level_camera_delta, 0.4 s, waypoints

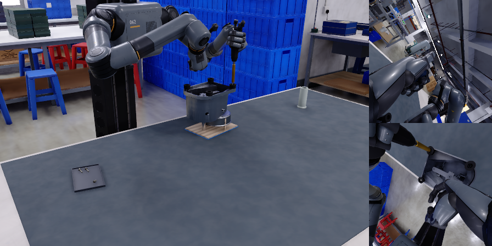R 38 306 1416, -33 18 92, 36 93 -5, 1, tips 17 34 107, 25 59 109, 6 44 75, -13 40 67. L 157 195 1358, -77 -25 -59, -62 5 79, 0, tips 69 -95 79, 24 -33 67, 6 -30 61, -12 -29 55. Base. Camera 613, 0 39 92, 100 0 0

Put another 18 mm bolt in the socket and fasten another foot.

R500500500500500500501t500501500i500500500m500500500r500500500 L500504500500500499500t498500500i500498496m500497498r500498496 B500500500
